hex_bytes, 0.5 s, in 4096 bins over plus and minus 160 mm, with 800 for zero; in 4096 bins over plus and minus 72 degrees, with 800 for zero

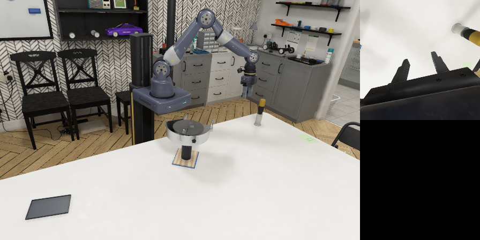R 433 521 1359, 4 99 -12, 69 6 72, 55. Base. Camera 776, 2 46 89, 100 -5 0

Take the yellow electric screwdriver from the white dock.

71DD948867AF85F64B7ED800800800
